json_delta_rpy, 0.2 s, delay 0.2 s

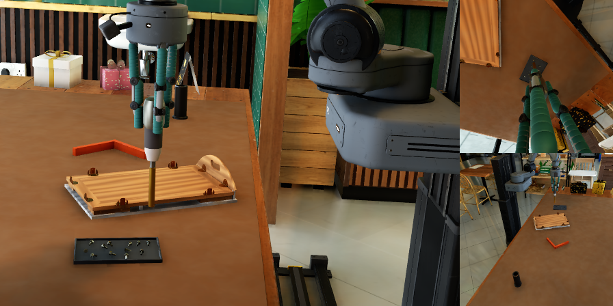R 461 27 228, 0 0 -100, -99 16 0, 37. Base. Camera 337 1227 528, -1 -96 -28, -100 -1 6

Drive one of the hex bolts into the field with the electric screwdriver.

{"arm": {"position": {"x": 8.0, "y": 6.8, "z": -0.9}, "rotation": {"roll": 0.1, "pitch": -0.1, "yaw": 13.4}, "grip": 0.15}}
